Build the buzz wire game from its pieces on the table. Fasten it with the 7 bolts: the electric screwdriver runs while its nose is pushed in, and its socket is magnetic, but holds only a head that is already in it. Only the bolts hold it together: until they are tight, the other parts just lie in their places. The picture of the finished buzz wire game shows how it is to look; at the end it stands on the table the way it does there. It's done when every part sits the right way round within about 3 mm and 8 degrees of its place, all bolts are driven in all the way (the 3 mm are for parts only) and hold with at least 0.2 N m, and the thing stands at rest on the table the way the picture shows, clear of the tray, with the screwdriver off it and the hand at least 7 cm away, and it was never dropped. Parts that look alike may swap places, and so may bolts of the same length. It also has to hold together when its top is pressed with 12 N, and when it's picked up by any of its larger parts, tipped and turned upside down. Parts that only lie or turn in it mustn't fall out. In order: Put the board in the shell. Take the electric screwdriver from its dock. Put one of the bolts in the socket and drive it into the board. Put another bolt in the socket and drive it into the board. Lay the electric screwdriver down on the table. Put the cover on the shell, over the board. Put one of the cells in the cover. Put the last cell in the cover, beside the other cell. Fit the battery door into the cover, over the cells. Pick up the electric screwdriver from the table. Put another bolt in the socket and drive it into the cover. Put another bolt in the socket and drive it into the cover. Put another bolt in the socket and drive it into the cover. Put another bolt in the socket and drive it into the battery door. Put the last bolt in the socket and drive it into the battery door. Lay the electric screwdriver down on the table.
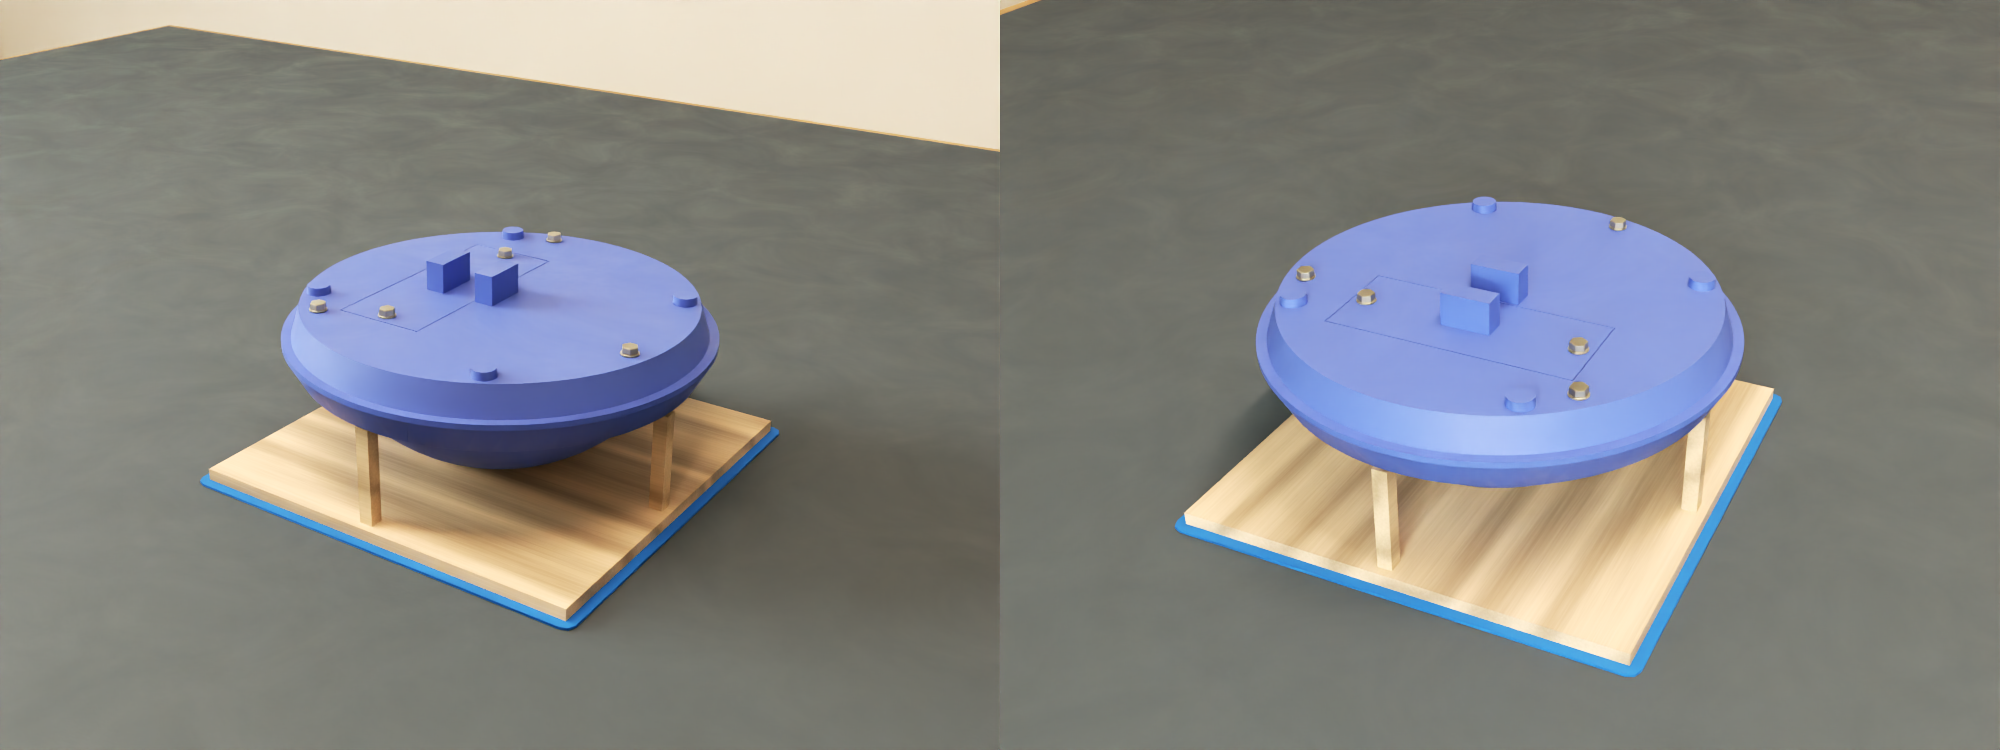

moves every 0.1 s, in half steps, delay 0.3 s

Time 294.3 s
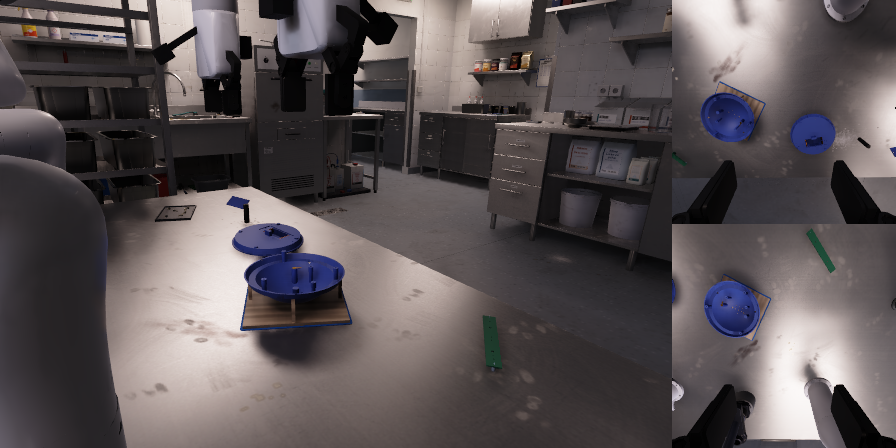C518 R495506367500600501557501418089e465453265 L449509439500600500443500582089e343449441

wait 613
R500500500500500500460
R504504501500506500460
R512512502500514500460
R524526502500528500460
R538538501500542500460
R550548503500552500462
R553552505500558500500
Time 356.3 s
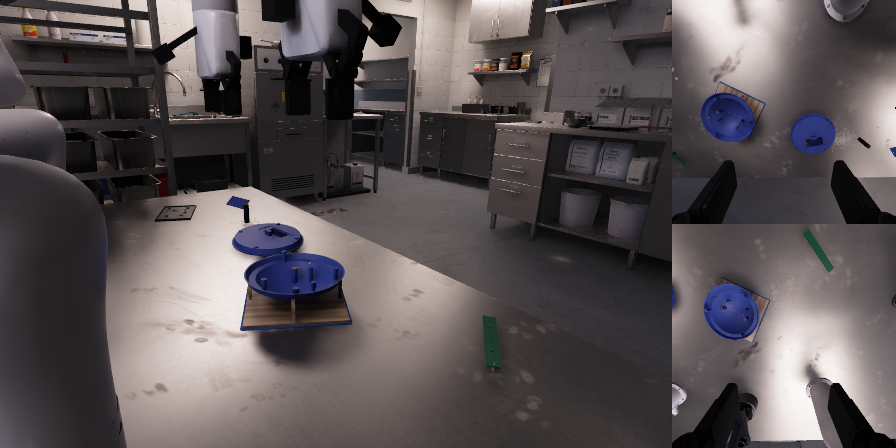C518 R496507368500600501552501415080e464452266 L449509439500600500443500582089e343449441

R555556506500560500500
R555558506501562498500
R555556506501560498500
R555554509501560498500
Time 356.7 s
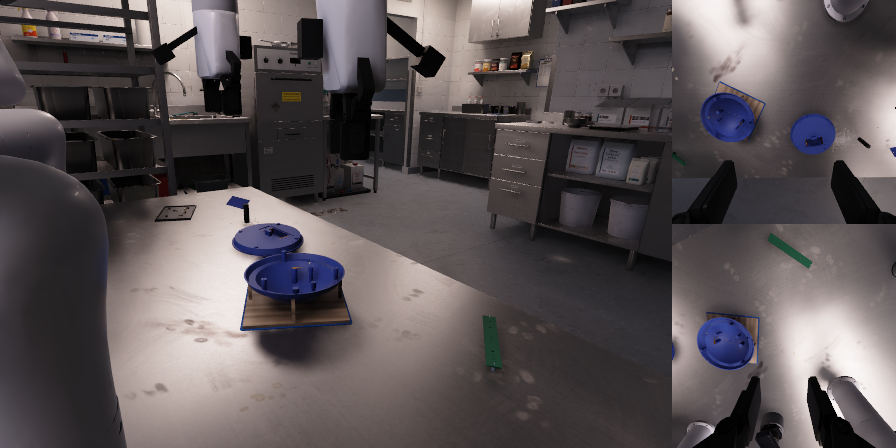C518 R507518369500600500512500401038e461449274 L449509439500600500443500582089e343449441

R555556509501562498500
R556554508501562498500
R556552508503560500500
R556552508501560498500
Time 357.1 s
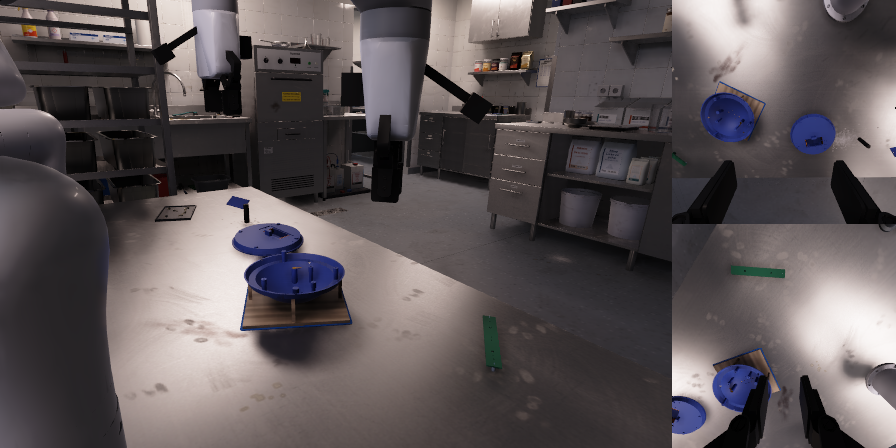C518 R518529370500600500472500404033e461447282 L449509439500600500443500582089e343449441

R557556506501562498500
R556554508501560498500
R557554506501562498500
R553550508501560498500
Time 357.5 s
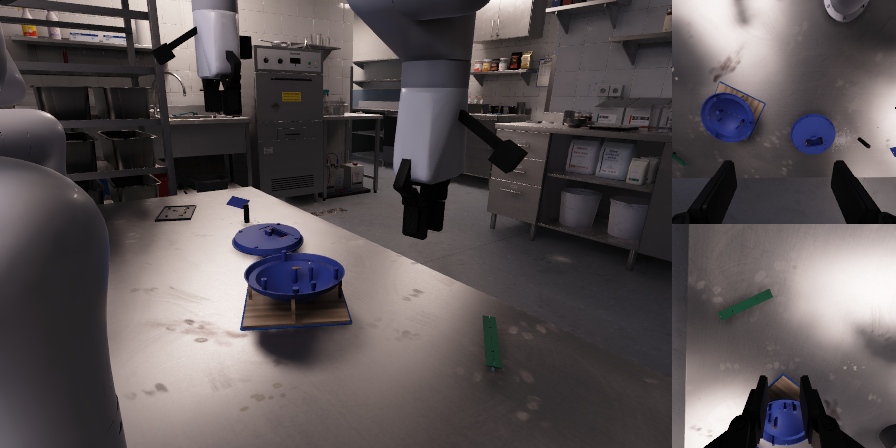C518 R530541371500600500431500427033e463446296 L449509439500600500443500582089e343449441

R559554505501562498500
R557552506501560498500
R557554506501560498500e525530573
R549552510501556498500
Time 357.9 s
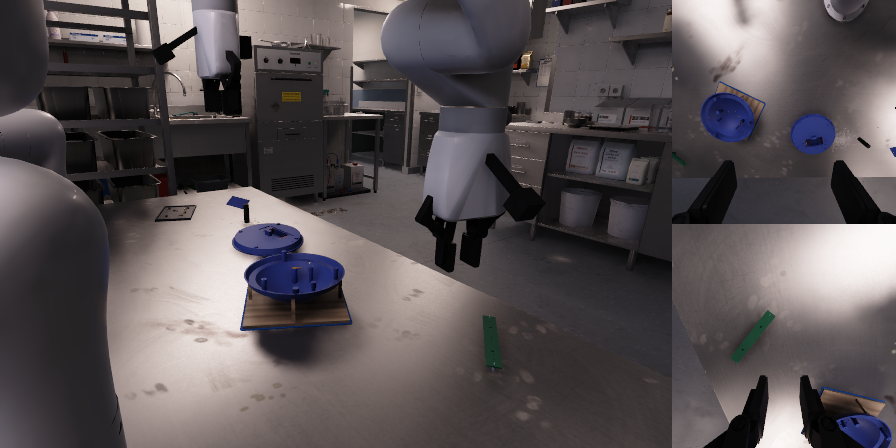C518 R543553372500600500406500466033e468448311 L449509439500600500443500582089e343449441

R542552509501548498500
R529548506501534498500
R516544503500520500500
R507534501
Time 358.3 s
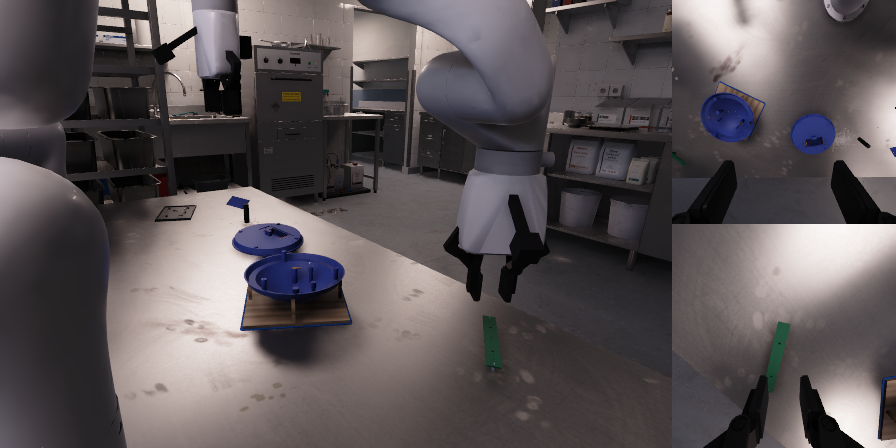C518 R555565374500600500401500511033e474454326 L449509439500600500443500582089e343449441

R503518500
R500506500501500498500
hold
hold
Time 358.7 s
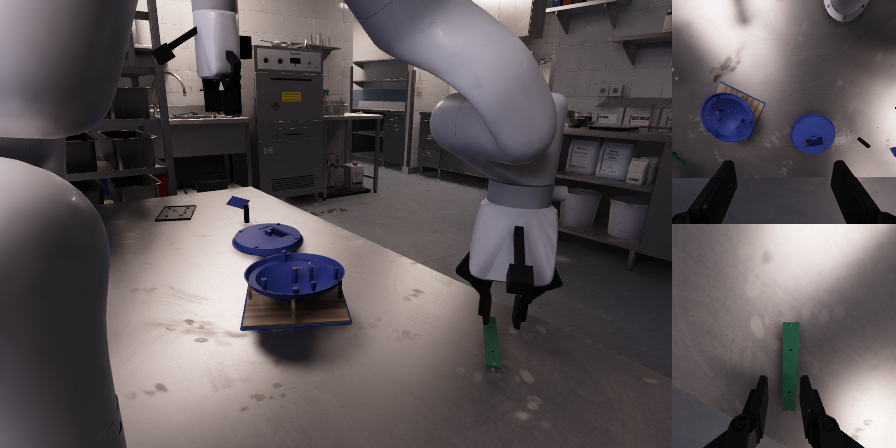C518 R559574374500600500404500528033e478459333 L449509439500600500443500582089e343449441

R500500500
hold
hold
hold
hold
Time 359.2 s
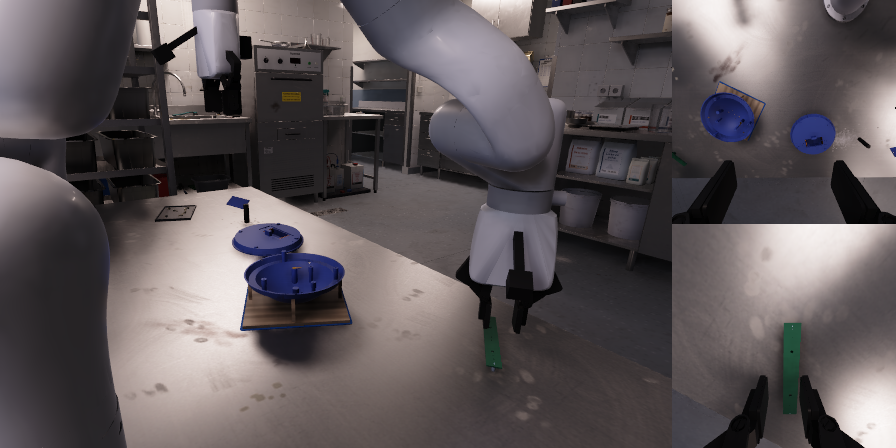C518 R559575374501600500404501528033e478460334 L449509439500600500443500582089e343449441

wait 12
R497504503
R494514508
R489524509500502500500
R492526506
R496524502
R498522499
R500516500
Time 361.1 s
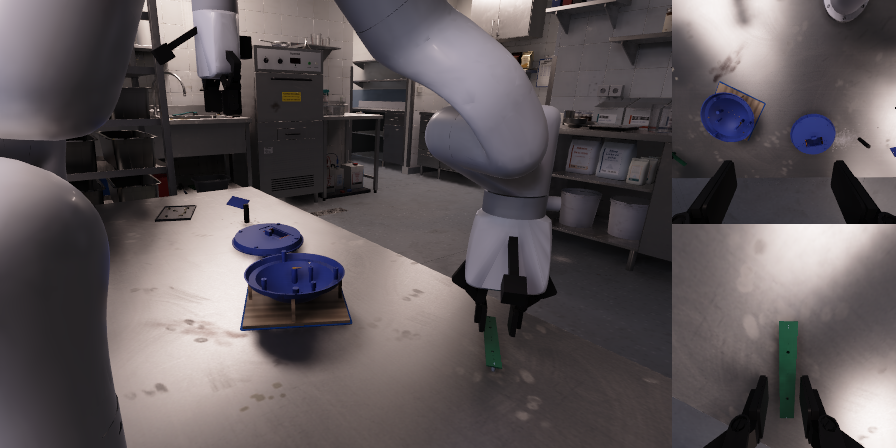C518 R558578376501600500404501529033e478460335 L449509439500600500443500582089e343449441

R500508500
hold
hold
hold
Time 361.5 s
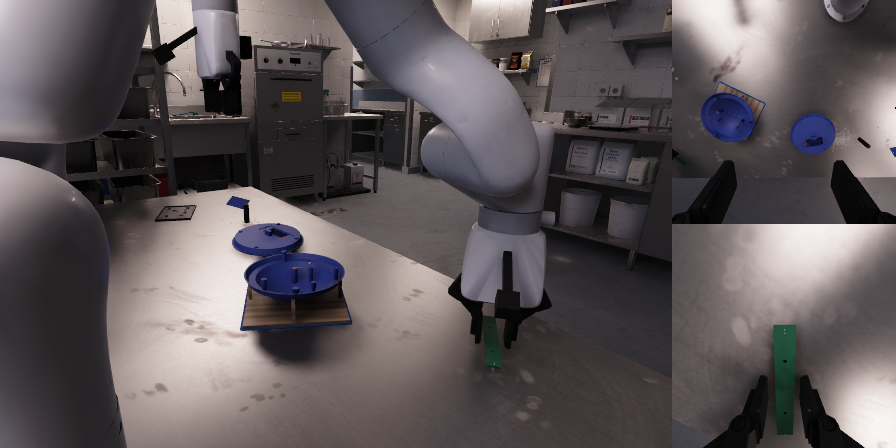C518 R557582376501600500404501529033e479462337 L449509439500600500443500582089e343449441

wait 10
R500500500500500500467
hold
hold
hold
hold
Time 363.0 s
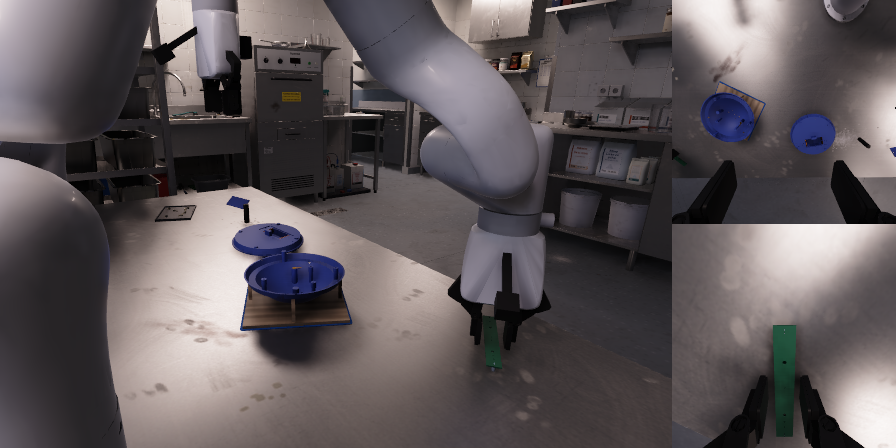C518 R557582376501600500404501529033e479462337 L449509439500600500443500582089e343449441

hold
hold
R500488500 L495500509
R500474500 L485502521
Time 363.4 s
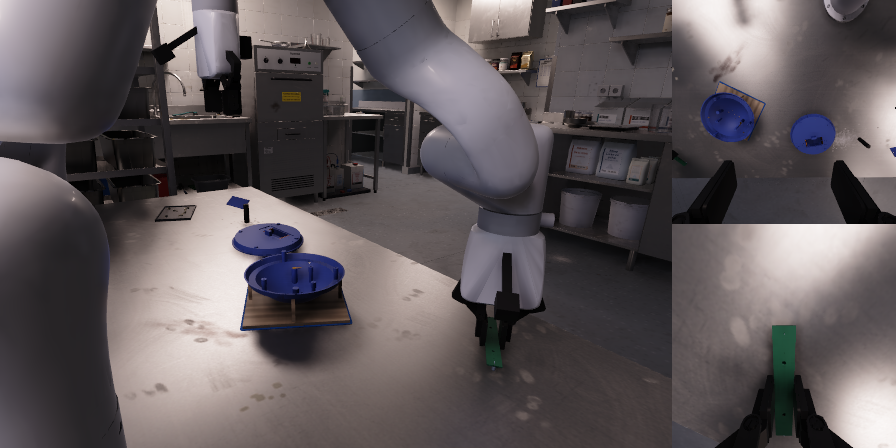C518 R557582376501600500404501529018e479462337 L449509439500600500443500582089e343449441

R491462508500498500500 L471502544
R472462515499494502500 L459502562
R449468527500490500500 L456498568
R429478535500488500500e462480484 L460500555
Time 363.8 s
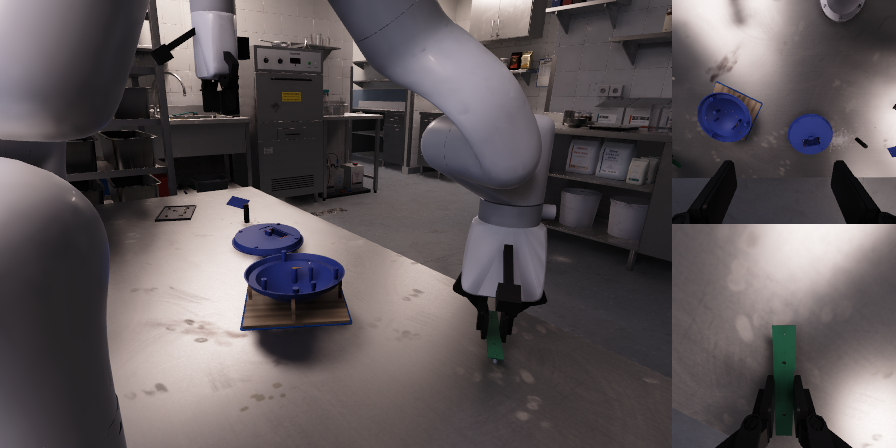C518 R557579376501600500404501529018e479461336 L447510442500600500444500583089e341450442

R412482544500484500500 L470498542
R410482545497484500500 L480498527
R410482542499484502500 L488500514
R408482545499484502500 L496500505
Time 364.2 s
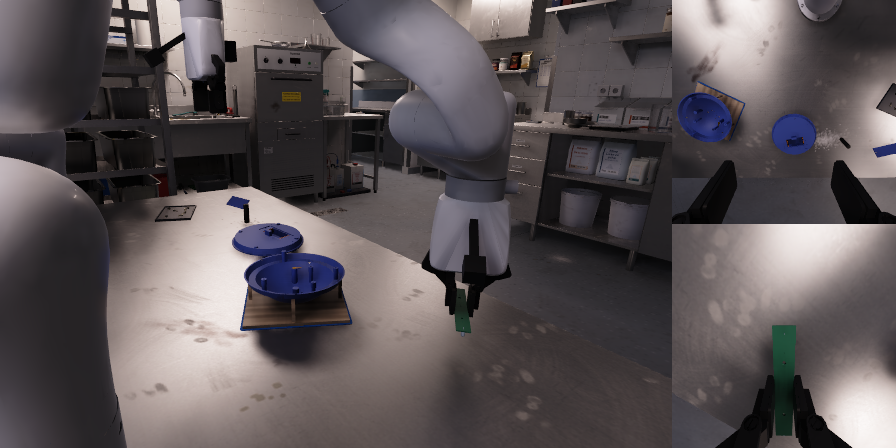C518 R544572383501600501402500521018e472456331 L438510455500600500443500582089e333453443

R413484542500484500500
R410484545500484500500
R413484542497484500500
R410482545500484500500
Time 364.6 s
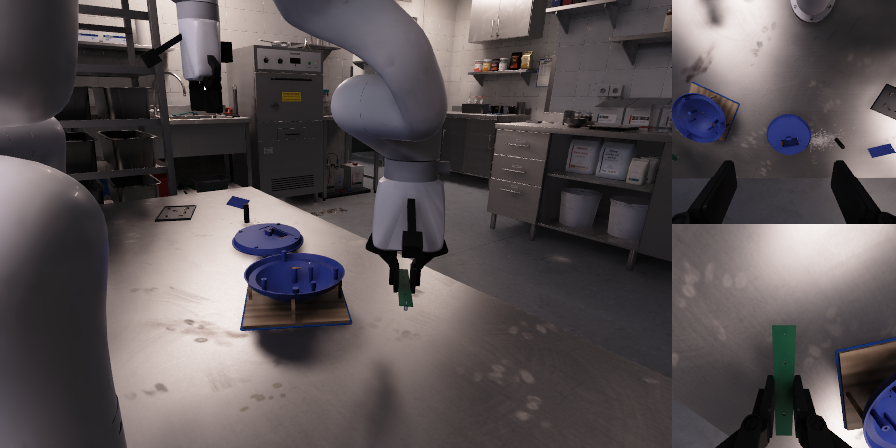C518 R525568392500600500400500509018e465452326 L436510458500600500443500582089e331454443

R412484543500484500500
R413484539499484502500
R426496535499488502500
R443514528500490500500
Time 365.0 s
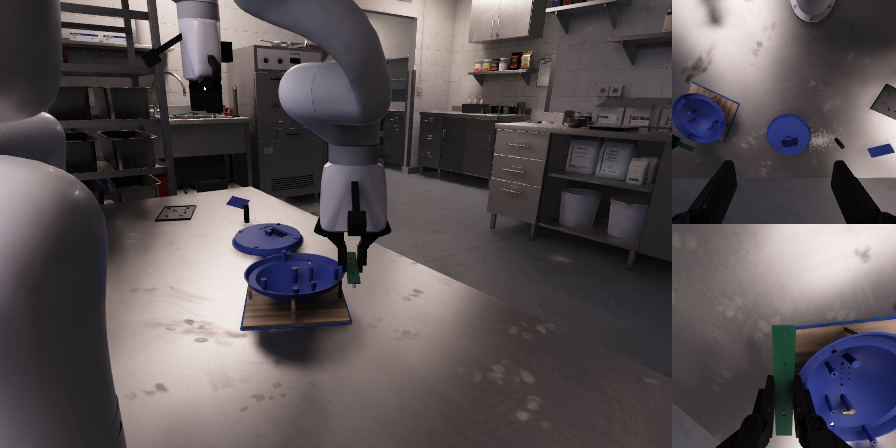C518 R503564403501600500400501495018e460450322 L436510458500600500443500582089e331454443

R468530513
R489526507
R500516500
hold
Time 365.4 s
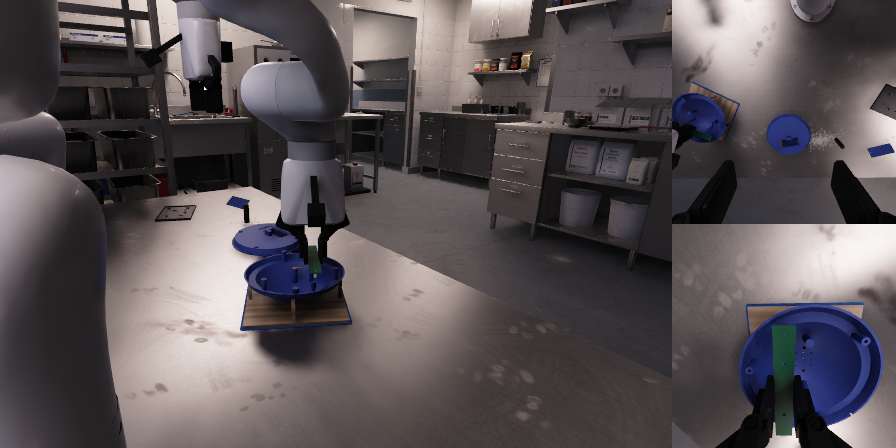C518 R490566408501600499401501488018e458451323 L436510458500600500443499582089e331454443

R500502500
hold
hold
hold
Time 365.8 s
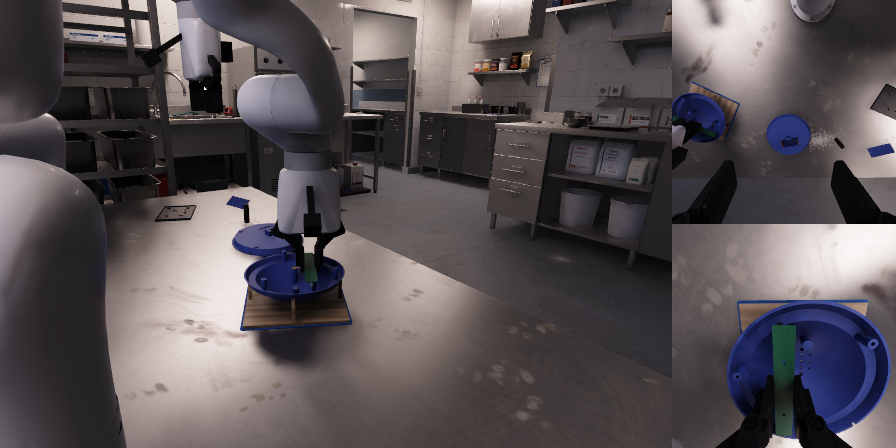C518 R490569409501600499401500488018e458452326 L436510458500600500443500582089e331454443

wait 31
R503502500503500500500
R503506500504498501500
R503508500504498501500
R502506501
R500506500
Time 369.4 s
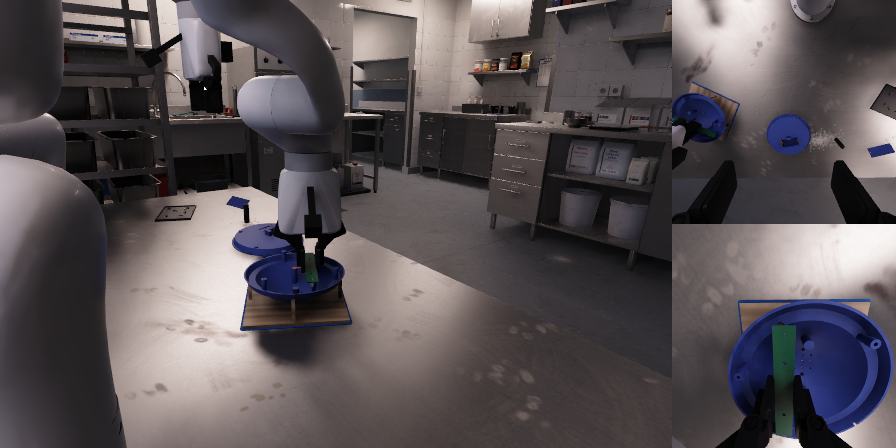C518 R490569409501600500401501488018e458452326 L436510458500600500443500582089e331454443

R500504500
R500504500
hold
R501504498
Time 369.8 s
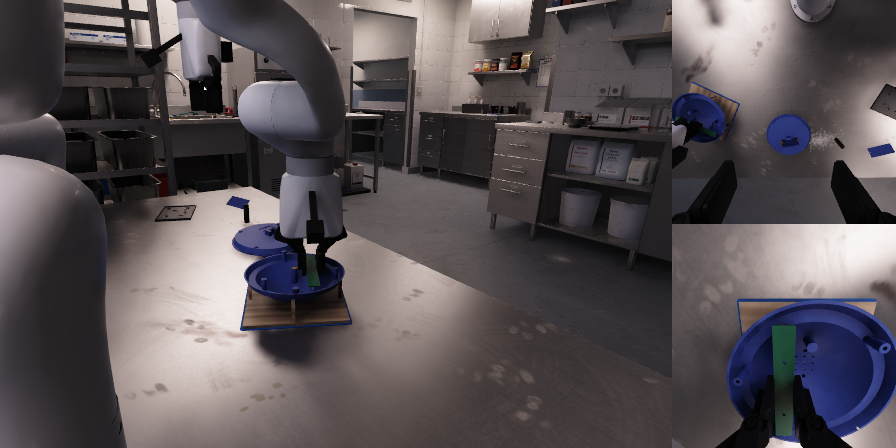C518 R491571409500600502401500487018e458452326 L436510458500600500443500582089e331454443

hold
R500504500
R499504502
R499506502
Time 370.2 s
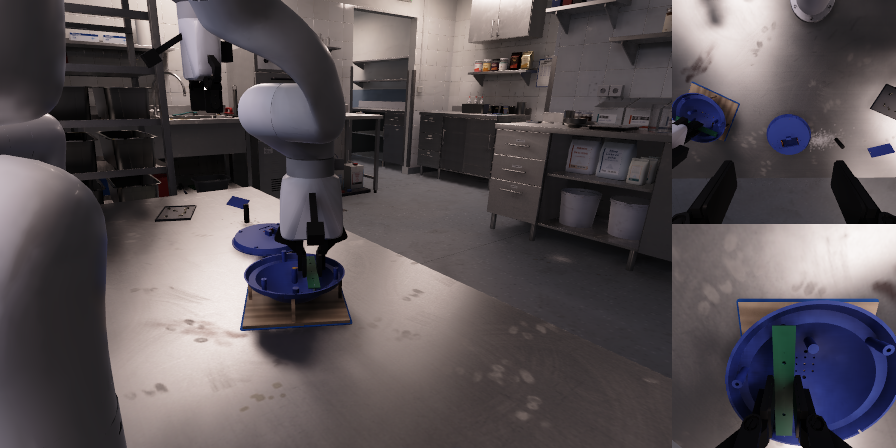C518 R491571409500600502401501487018e458452326 L436510458500600500443500582089e331454443

R497506500
hold
hold
hold
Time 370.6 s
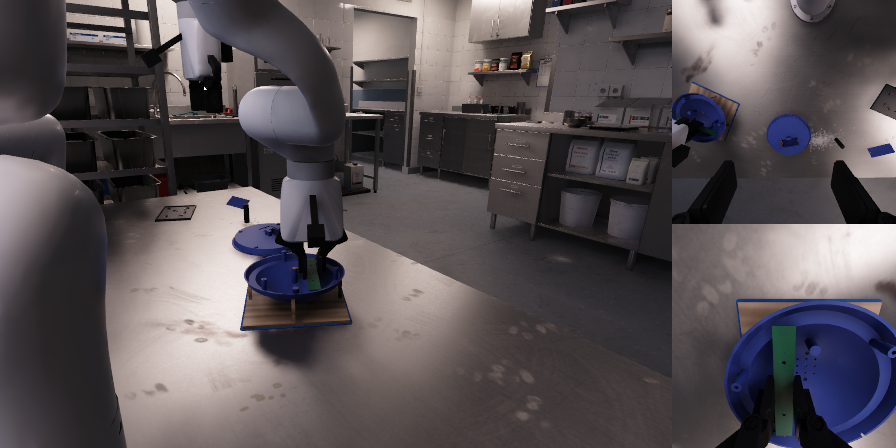C518 R491572409500600502401501487018e458452327 L436510458500600500443500582089e331454443

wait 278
R497502500500500500515
R497502500500500500509
hold
hold
hold
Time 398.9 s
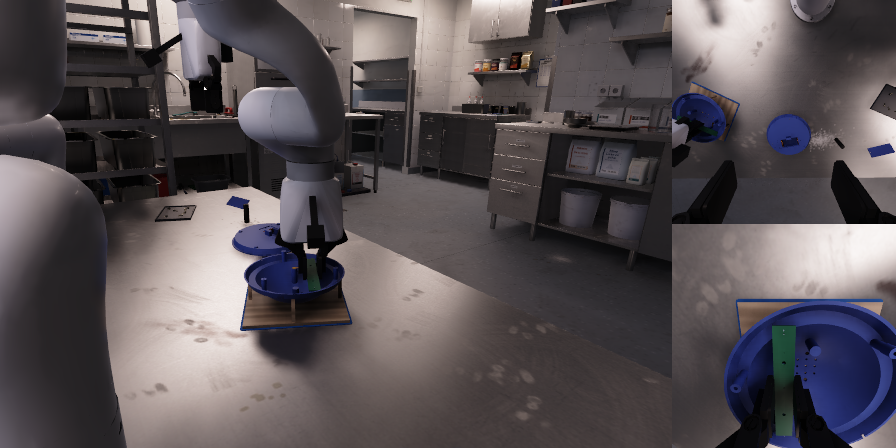C518 R491572409501600502401501487019e458452327 L436510458500600500443500582089e331454443

hold
hold
R501488498
R501472498500500500531
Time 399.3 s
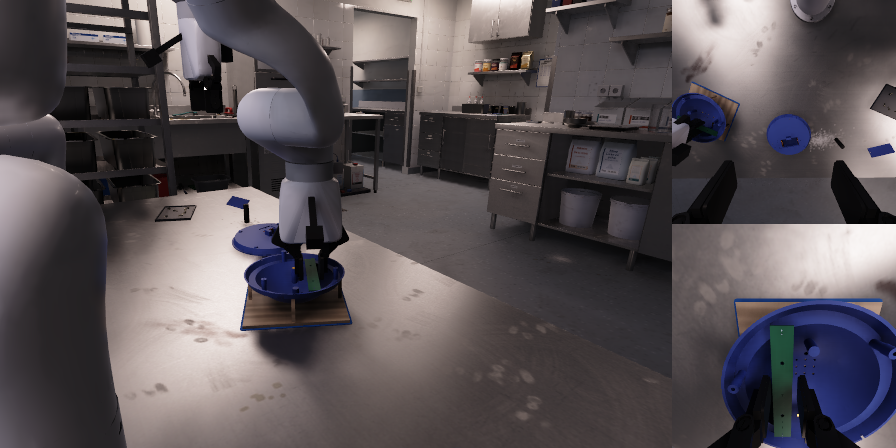C518 R490573409501600502401501487027e458453327 L436510458500600500443500582089e331454443

R509460489497498500500
R516456474493494499500
R532462449488490498500
R540474427481486497500
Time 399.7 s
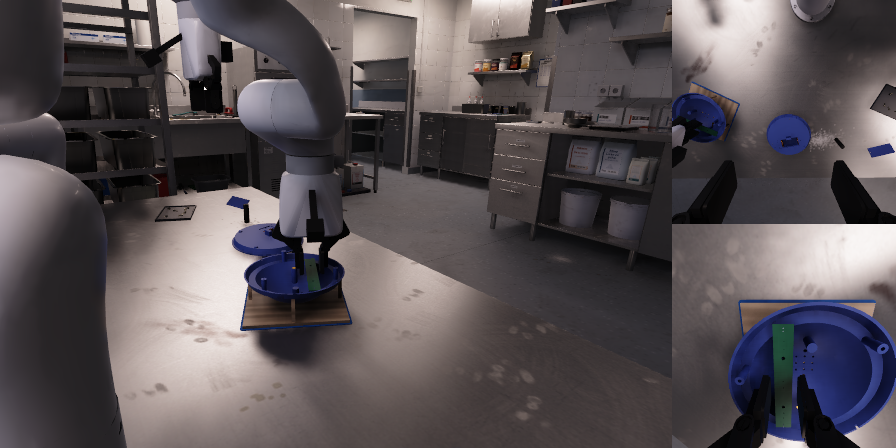C518 R491569408501600502401501486027e458452325 L436510458500600500443500582089e331454443

R552480416477484496500
R557478420478482495500
R561476418477482494500
R558476421477484494500
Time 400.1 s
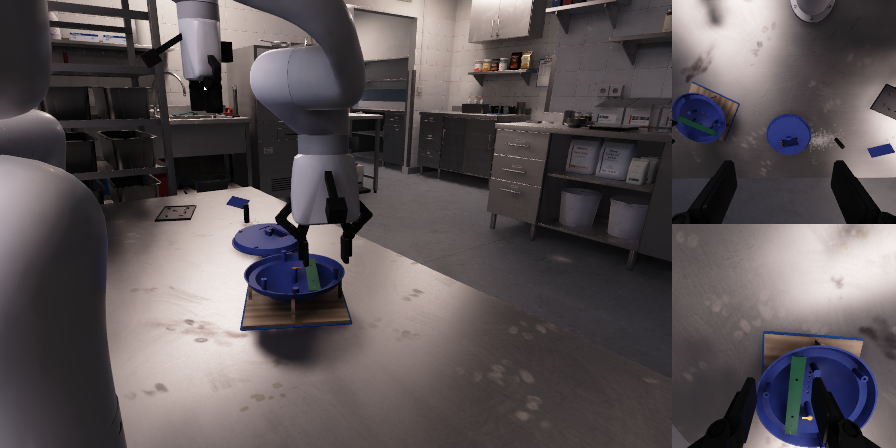C518 R498561396503600492402501478059e460449317 L436510458500600500443500582089e331454443

R561476421478484492500
R562478419478482492500
R561478421478482492500
R563478422479484491500
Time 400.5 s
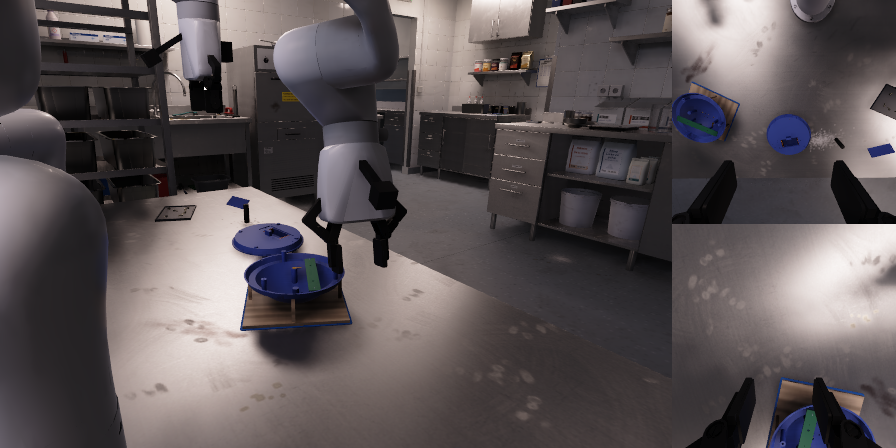C518 R511556378509597477406501466058e462447310 L436510458500600500443500582089e331454443

R561478423479482488500
R560478422479482488500e508498465
R555478421481484489500
R554478417481484489500
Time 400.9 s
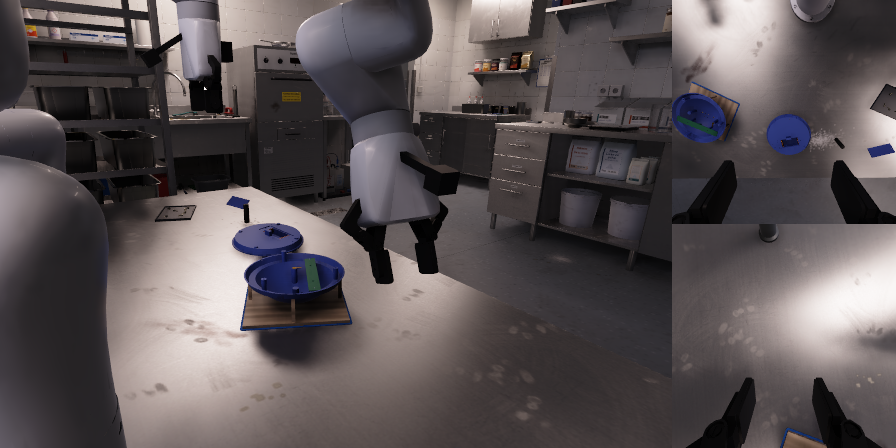C518 R525551361519591464412501453058e463446303 L436510458500600500443500582089e331454443

R549478410480482486500
R541478407482482485500
R536478407482484485500
R534478409483484486500
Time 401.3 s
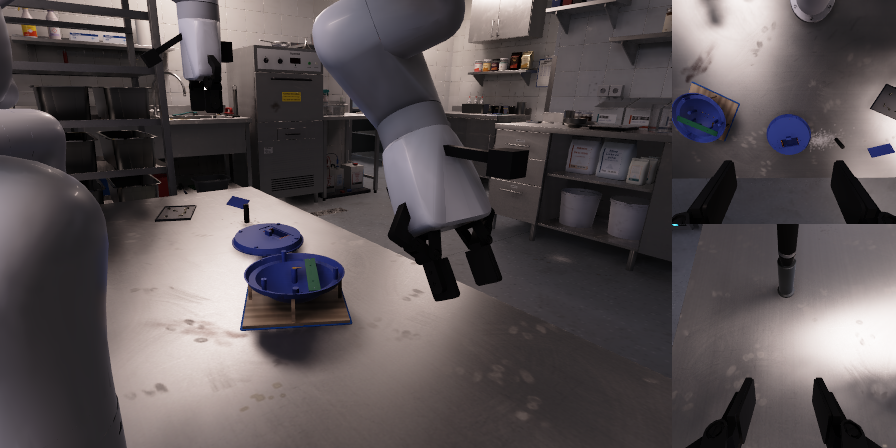C518 R537547343532584455418500442058e464446294 L436510458500600500443500582089e331454443

R534488419486486488500e486514436
R535498427491490492500
R536506441494494495500
R538510451
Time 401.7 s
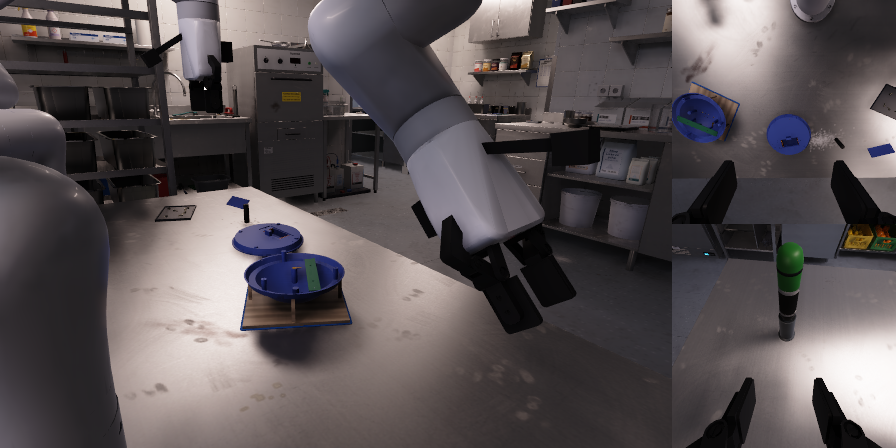C518 R545542323546574450426500433058e462448278 L436510458500600500443500582089e331454443

R532512462
R522510477
R512506489
hold
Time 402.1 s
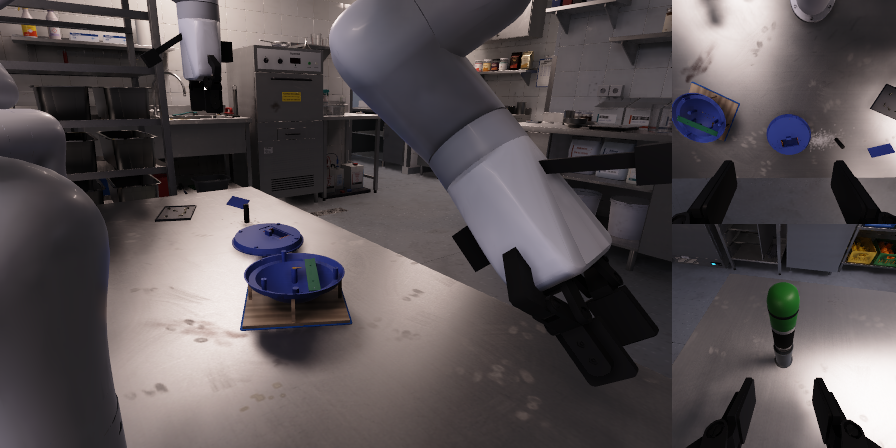C518 R553544310549571449428500430058e460450272 L436510458500600500443500582089e331454443

R500500500498498499500
hold
hold
hold
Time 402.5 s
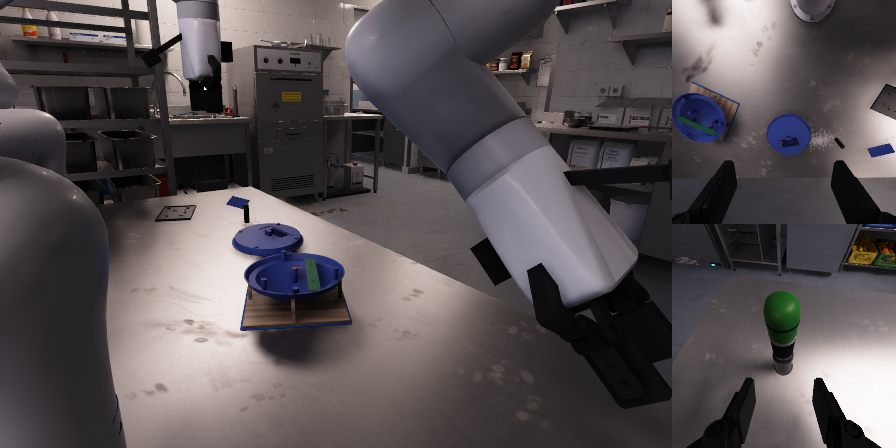C518 R555545308550571449429500430058e460449273 L436510458500600500443500582089e331454443

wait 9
R501500498
R508504494
R517506486
R521508481
R522508480
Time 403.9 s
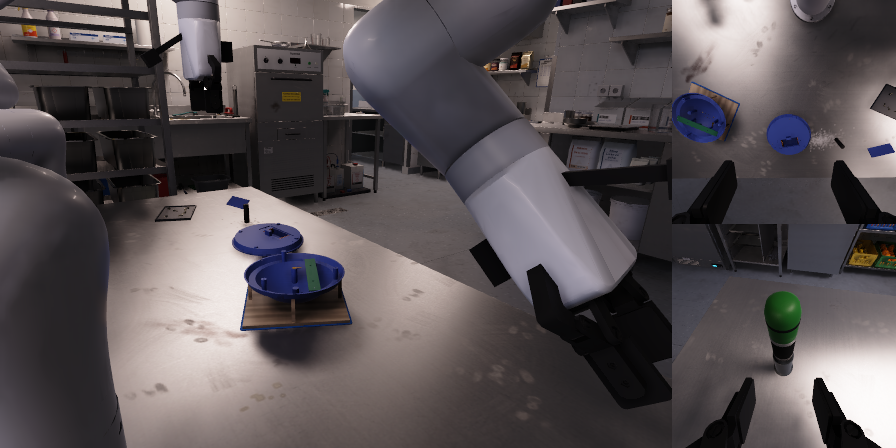C518 R556545308550570449429500429058e460449273 L436510458500600500443500582089e331454443

R518508478502500501500
R515508482
R516508484
R516508484e507500504
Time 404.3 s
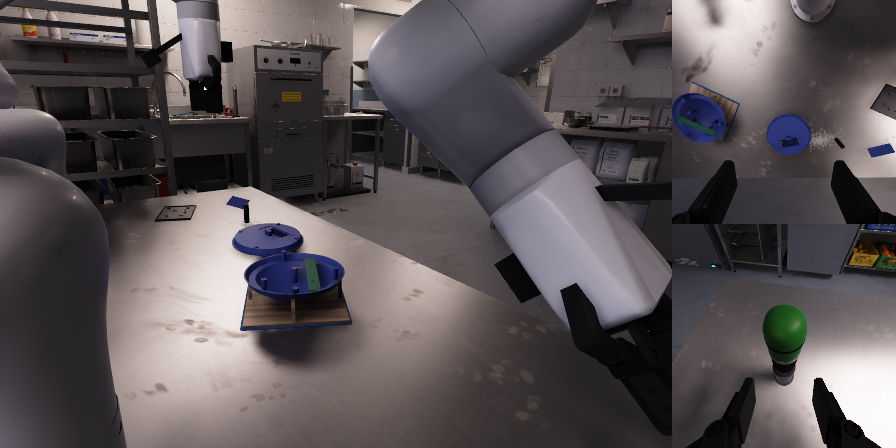C518 R560547304550570449429500430058e461449275 L436510458500600500443500582089e331454443

R516506484
R513508485
R513506487
R512506486
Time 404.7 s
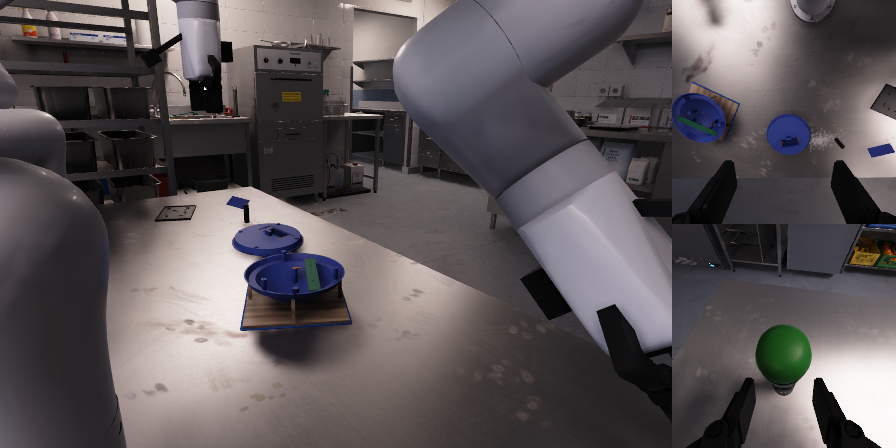C518 R563548300550571450429500430058e462448277 L436510458500600500443500582089e331454443

R507504495
hold
R500500500
hold
